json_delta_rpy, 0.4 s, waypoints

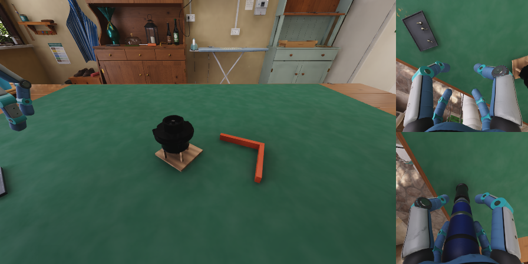R 280 -462 157, 0 0 -100, 36 -93 0, 65, tips 0 -39 123, 39 0 123, 0 39 123, -39 0 123. L 369 293 175, 0 1 -100, 97 -25 0, 61, tips 0 37 123, 37 0 123, 0 -37 123, -37 0 123. Base. Head -3 35. Camera 165 -5 285, 82 -5 -58, -6 -100 0

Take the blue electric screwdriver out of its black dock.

{"right": {"position": {"x": -0.4, "y": 0.1, "z": -0.5}, "rotation": {"roll": 0.1, "pitch": 0.1, "yaw": 0.0}, "grip": 0.43, "thumb": {"thumb_x": 0.0, "thumb_y": 5.0, "thumb_z": 0.0}, "index": {"index_x": -5.0, "index_y": 0.0, "index_z": 0.0}, "middle": {"middle_x": 0.0, "middle_y": -5.0, "middle_z": 0.0}, "ring": {"ring_x": 5.0, "ring_y": 0.0, "ring_z": 0.0}}, "left": {"position": {"x": -0.1, "y": 0.1, "z": 0.1}, "thumb": {"thumb_x": 0.0, "thumb_y": 0.6, "thumb_z": -0.2}, "index": {"index_x": 0.1, "index_y": 0.0, "index_z": -0.1}, "middle": {"middle_x": 0.0, "middle_y": 0.2, "middle_z": 0.1}, "ring": {"ring_x": -0.2, "ring_y": 0.0, "ring_z": 0.0}}, "head": {"pan": 0.1, "tilt": 0.0}}
